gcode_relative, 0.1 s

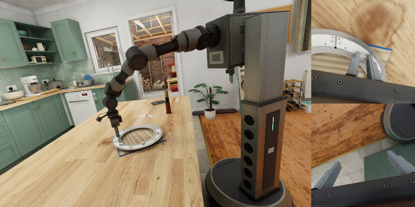R 421 -309 144, 0 0 -100, -76 65 0, 110. L 199 817 34, 1 0 -100, 100 3 1, 17. Base. Camera -700 818 440, 92 -28 -28, -33 -93 -15

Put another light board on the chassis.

T2 G91 G1 X0.0 Y0.0 Z1.0 A0.0 B0.0 C0.0 S35.8
